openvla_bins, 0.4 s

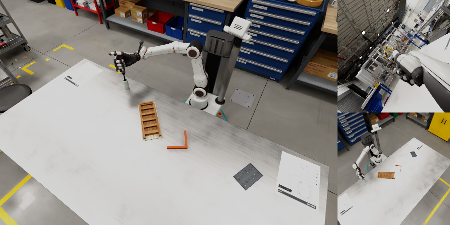R -328 -311 1271, -2 71 -71, -100 -8 -6, 0, tips 77 142 110, 32 65 101, 7 60 96, -17 57 89, -41 64 100. Base. Camera 1847, 0 -63 -78

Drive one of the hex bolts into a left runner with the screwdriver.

126 112 102 132 128 127 0 129 128 129 128 127 126 128 127 127 128 128 127 128 128 127 128 128 128
